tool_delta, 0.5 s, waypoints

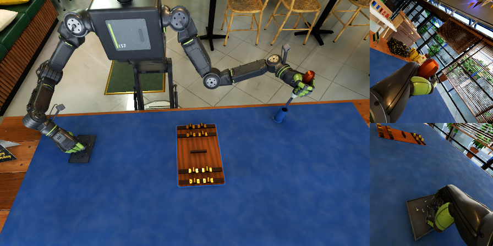R -520 807 393, 18 97 18, 71 0 -71, 0, tips 18 35 106, 19 57 107, 6 43 74, -10 40 65, -21 39 59. L 452 553 472, -24 -2 -97, -97 8 24, 0, tips 35 -65 102, 20 -37 69, 6 -36 69, -9 -32 65, -22 -30 63. Base. Camera 824, -2 85 53, 100 2 0

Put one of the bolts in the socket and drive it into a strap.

R500504506500500500501t500500500i500502501m500500500r500500500l500500500 L501500500500499500500t499495497i500491487m499491487r500490484l499490482 B500500500
